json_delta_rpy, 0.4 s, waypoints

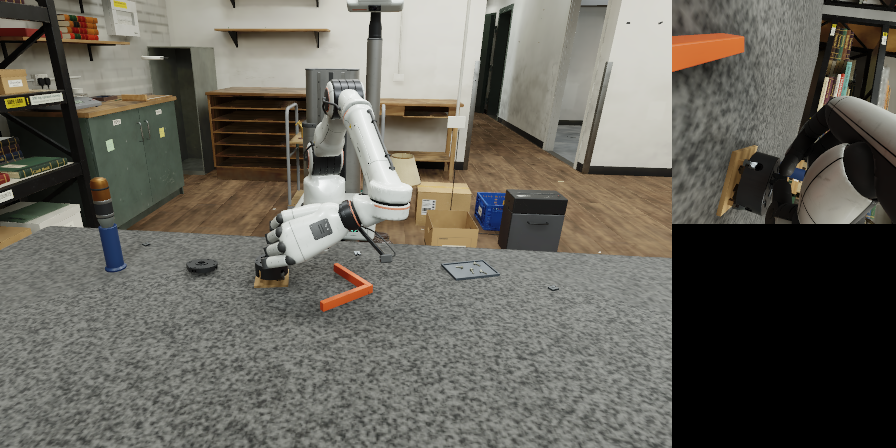R 668 -24 63, -50 -70 -51, 81 -58 -1, 0, tips 24 50 155, 26 79 158, 9 64 89, -14 61 79, -31 60 72. Base. Camera 1521 212 487, -92 -11 -36, -12 99 1

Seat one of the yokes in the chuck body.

{"arm": {"position": {"x": -0.2, "y": -0.8, "z": -0.3}, "grip": 0.02, "thumb": {"thumb_x": 0.1, "thumb_y": -2.7, "thumb_z": 0.2}, "index": {"index_x": 0.1, "index_y": 2.5, "index_z": 0.1}, "middle": {"middle_x": 0.0, "middle_y": -0.2, "middle_z": -0.1}, "ring": {"ring_x": -0.2, "ring_y": 0.4, "ring_z": -0.4}, "little": {"little_x": 0.6, "little_y": 0.0, "little_z": 0.0}}, "base": {"forward": 0.1, "left": -0.1, "turn_left": 0.0}}
